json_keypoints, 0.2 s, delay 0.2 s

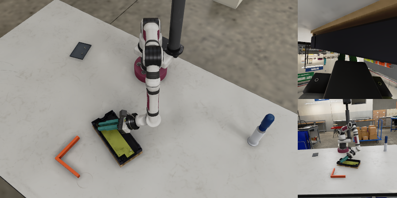R 414 19 44, 46 -80 -40, 87 50 0, 11. Camera 766 509 1086, -47 -32 -83, -56 83 0
{"arm": {"points": [359.1, 114.7, 91.8, 400.4, 11.6, 43.8, 427.3, 27.0, 43.9]}}

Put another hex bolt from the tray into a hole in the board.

{"arm": {"points": [356.2, 118.2, 98.6, 397.3, 15.3, 50.1, 424.2, 30.6, 50.2]}}
